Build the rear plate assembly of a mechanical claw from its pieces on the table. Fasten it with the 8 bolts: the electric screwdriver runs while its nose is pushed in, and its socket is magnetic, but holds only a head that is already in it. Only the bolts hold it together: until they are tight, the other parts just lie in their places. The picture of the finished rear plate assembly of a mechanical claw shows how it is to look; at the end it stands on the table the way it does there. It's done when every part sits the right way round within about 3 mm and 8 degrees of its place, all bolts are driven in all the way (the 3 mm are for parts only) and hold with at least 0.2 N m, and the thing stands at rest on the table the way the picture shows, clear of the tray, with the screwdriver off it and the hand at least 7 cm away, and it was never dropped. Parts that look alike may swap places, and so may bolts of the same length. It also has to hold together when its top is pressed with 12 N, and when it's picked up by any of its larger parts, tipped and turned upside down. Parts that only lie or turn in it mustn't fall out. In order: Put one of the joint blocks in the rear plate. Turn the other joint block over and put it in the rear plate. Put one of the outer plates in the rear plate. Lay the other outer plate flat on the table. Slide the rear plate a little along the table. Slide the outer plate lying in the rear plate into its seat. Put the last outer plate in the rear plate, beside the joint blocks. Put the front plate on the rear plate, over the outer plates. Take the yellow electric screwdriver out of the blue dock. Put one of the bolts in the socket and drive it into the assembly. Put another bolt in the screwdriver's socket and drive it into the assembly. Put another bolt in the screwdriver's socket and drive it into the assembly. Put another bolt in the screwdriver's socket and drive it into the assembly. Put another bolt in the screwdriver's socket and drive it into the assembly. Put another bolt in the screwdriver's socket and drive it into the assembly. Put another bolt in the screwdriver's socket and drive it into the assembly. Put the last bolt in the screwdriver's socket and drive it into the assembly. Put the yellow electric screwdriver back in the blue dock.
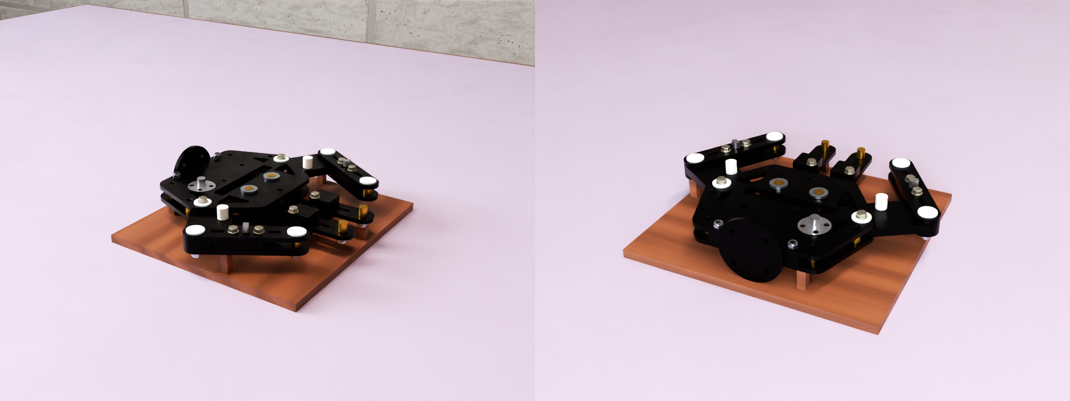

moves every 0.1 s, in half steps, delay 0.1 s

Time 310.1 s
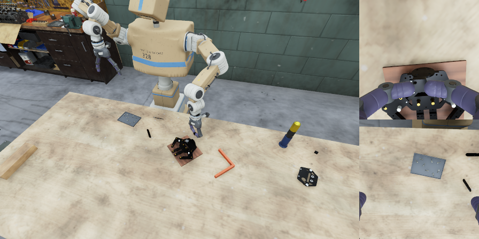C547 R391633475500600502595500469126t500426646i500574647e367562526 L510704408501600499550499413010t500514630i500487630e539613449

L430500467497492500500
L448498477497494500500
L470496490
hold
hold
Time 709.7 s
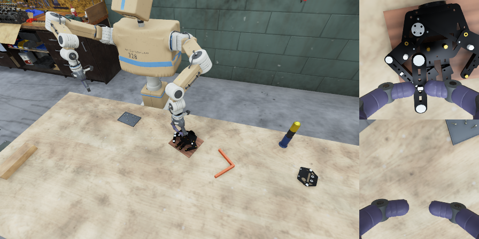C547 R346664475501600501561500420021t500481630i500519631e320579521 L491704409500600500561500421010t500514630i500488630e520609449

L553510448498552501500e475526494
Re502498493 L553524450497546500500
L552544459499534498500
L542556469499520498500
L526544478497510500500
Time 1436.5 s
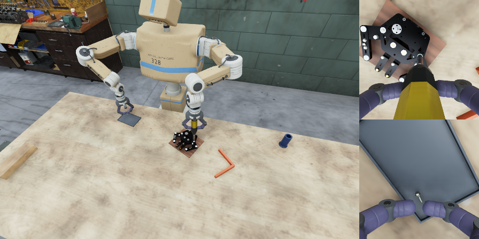C547 R392722476501600499411500454007t500488630i500512631e355618496 L511689406500600500600500497028t500523629i500478629e556608433

L501502504
hold
hold
hold
hold
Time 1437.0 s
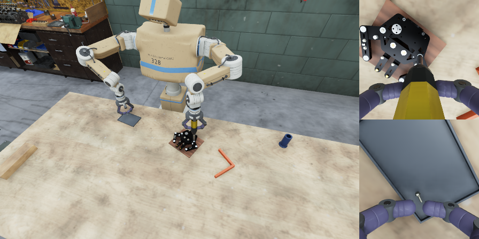C547 R392722476501600499411500454007t500488630i500512631e355618496 L511689406500600500600500497028t500523629i500479629e556608433

L502502503
hold
hold
hold
L500502503
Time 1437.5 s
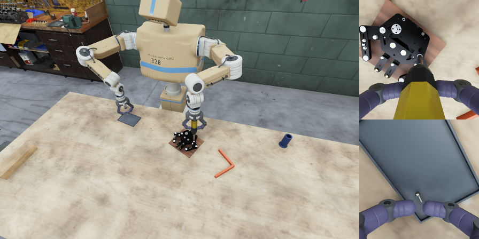C547 R392722476501600499411500454007t500488630i500512631e355618496 L511690406500600500600500497028t500523629i500479629e556608433

hold
hold
L502502503
hold
hold
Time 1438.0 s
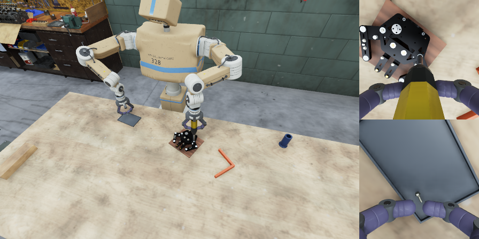C547 R392722476501600499411500454007t500488630i500512631e355618496 L511690406500600500600500497028t500523629i500479630e556608433

hold
hold
hold
hold
Le499514498
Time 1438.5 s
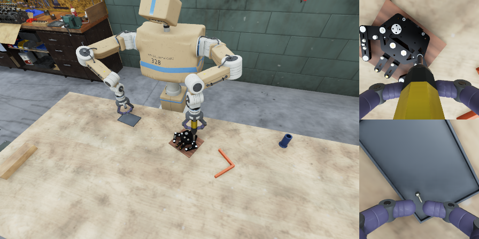C547 R392722476501600499411500454007t500488630i500512631e355618496 L511690406500600500600500497028t500523629i500479630e556608433

hold
L502502503
hold
hold
hold
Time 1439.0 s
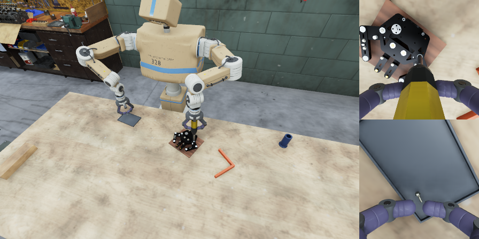C547 R392722476501600499411500454007t500488630i500512631e355619496 L511690406500600500600500497028t500523629i500479630e556610433

L501502502
hold
L500504503
hold
L502502503
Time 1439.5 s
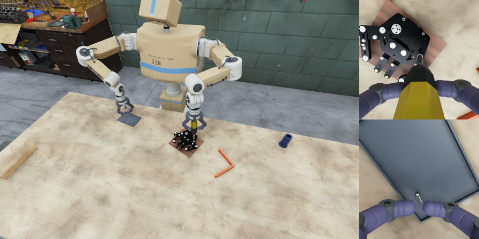C547 R392722476501600499411500454007t500488630i500512631e355619496 L511690406500600500600500497028t500523629i500479630e556610432

hold
hold
hold
hold
hold
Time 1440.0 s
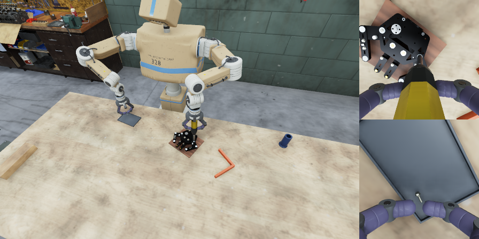C547 R392722476501600499411500454007t500488630i500512631e355619496 L511690406500600500600500497028t500523629i500479630e556610433

hold
Li500524486
hold
hold
hold
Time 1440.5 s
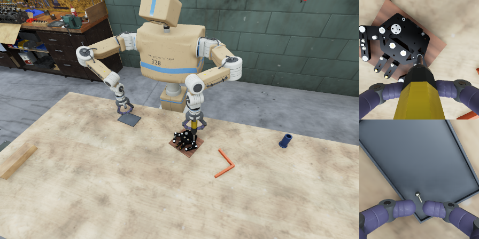C547 R392722476501600499411500454007t500488630i500512631e355619496 L511690406500600500600500497028t500523629i500479629e556610433

hold
L500502503
hold
hold
hold
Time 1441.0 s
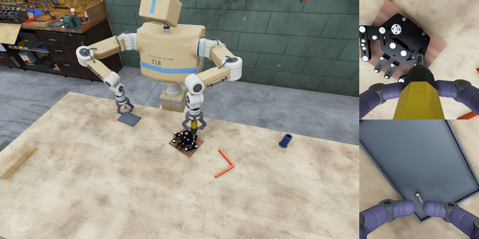C547 R392722476501600499411500454007t500488630i500512631e355619496 L511690406500600500600500497028t500523629i500479630e556610432

L502502503
hold
hold
L501502502
hold
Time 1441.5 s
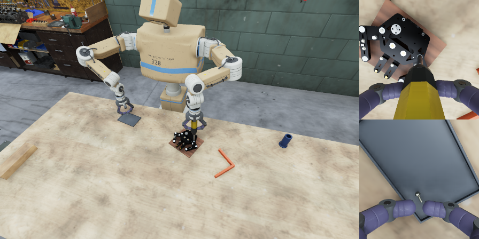C547 R392722476501600499411500454007t500488630i500512631e355619496 L511691406500600500600500497028t500523629i500478629e556610432

hold
hold
hold
hold
hold
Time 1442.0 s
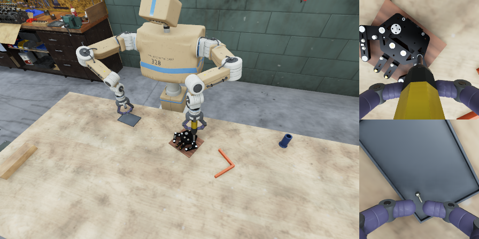C547 R392722476501600499411500454007t500488630i500512631e355619496 L511691406500600500600500497028t500523629i500479629e556610432

hold
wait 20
L500496503
L502494503500500503500e501492502
L505492504499500506500
L514492502500500513500e533492508
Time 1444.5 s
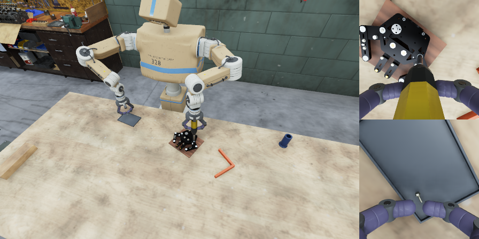C547 R392722476501600499411500454007t500488630i500512631e355618496 L511690406499600500600501497028t500523629i500479630e557609433

L526494501500500523500e565494516
L534496502501500532500
L538500504501500534500
L536502501501500532500
L531502502502500529500
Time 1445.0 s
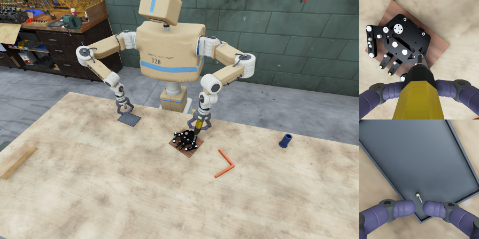C547 R392722476501600499411500454007t500488630i500512631e355618496 L518690406477597500597523497028t500523630i500479630e578612440

L524500499501500524500
L518498501500500517500
L511494502500500510500
L504488502
L501484502
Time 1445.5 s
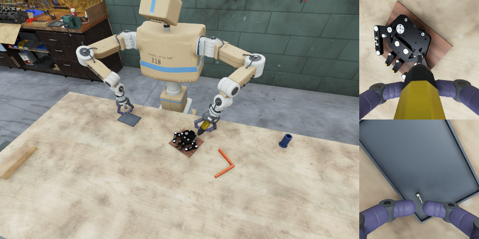C547 R392722476501600499411500454007t500488630i500512631e355618496 L523691406461592501592539497028t500523630i500479630e586615445

L500480503
L501482504t500484491
hold
L500492503
hold
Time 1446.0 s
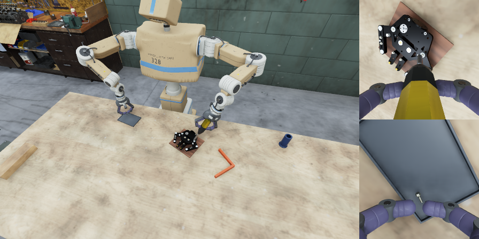C547 R392722476501600499411500454007t500488630i500512631e355618496 L523688406461592501592539497028t500523630i500479630e587614445

hold
L500496503
hold
hold
hold
hold
hold
hold
hold
hold
hold
hold
hold
hold
hold
hold
hold
hold
hold
hold
hold
hold
hold
hold
hold
hold
hold
hold
hold
hold
hold
hold
hold
hold
hold
hold
hold
hold
hold
hold
hold
hold
hold
hold
hold
hold
hold
hold
hold
hold
hold
Li500524486
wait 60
Rt500501500i500499500
R503502500
R506510498
R505516496
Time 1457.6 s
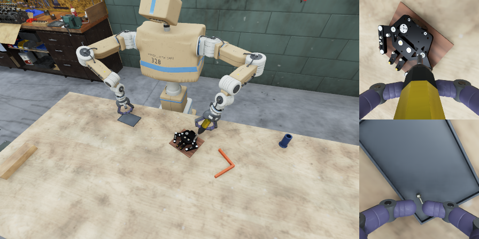C547 R393723476501600499411500454005t500489630i500511631e356618495 L523688406461592501592539497028t500523630i500479630e587614445

R503514498
R500508500500504500500
R498502501500510500500
R497498500499518498500
R496498498497526500500
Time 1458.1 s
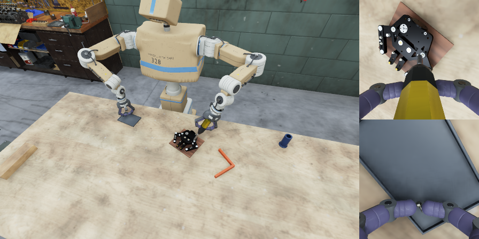C547 R393726475500600499409500459005t500489630i500511631e357621494 L523689406461592501592539497028t500523630i500479630e587614445

R494498499498532501500
R494498499500532500500
R493498498500532500500
R493498498500534500500
R493498500500528500500
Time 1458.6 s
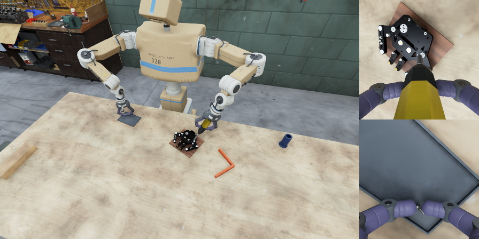C547 R391726473500600499401500490005t500489630i500511631e356622496 L523689406461592501592539497028t500523630i500479630e587614445

R494498502500520500500
R497494502
R500484503500496500500
R500482503500484500500
R498488504500474500500
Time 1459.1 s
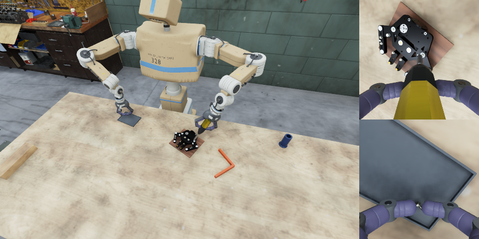C547 R391724474500600499400500493005t500489630i500511631e355621496 L523688406461592501592539497028t500523630i500479630e587614445

R498492507500468500500
R496492505500466500500t500499500i500501500
R496494505500468500500
R496494505500472500500
R496496505500482500500
